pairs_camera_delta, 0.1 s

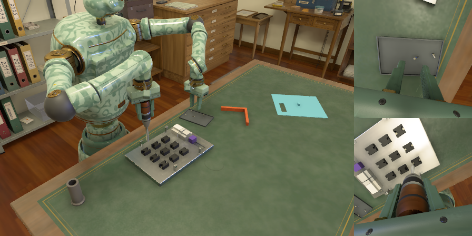R -119 -12 1030, 1 83 56, -88 27 -39, 38. L 89 -59 1324, -1 83 56, -74 -38 55, 30. Base. Camera 775, -1 -82 -57

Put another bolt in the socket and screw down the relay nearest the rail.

R: position x=+0 y=-1 z=-1 grip=-10 | L: position x=-1 y=-18 z=-12 rotation rx=+0.0 ry=-1.3 rz=-0.8
